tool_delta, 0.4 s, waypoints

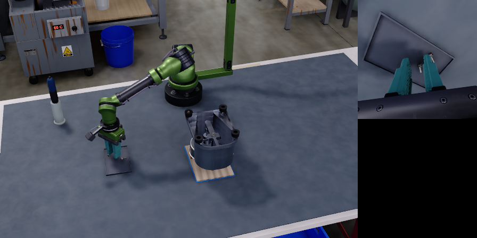R -265 1176 1286, 0 100 0, -80 0 60, 24. Camera 1209, -1 62 78, 100 2 0

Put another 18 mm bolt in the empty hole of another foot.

R499502517501499500489
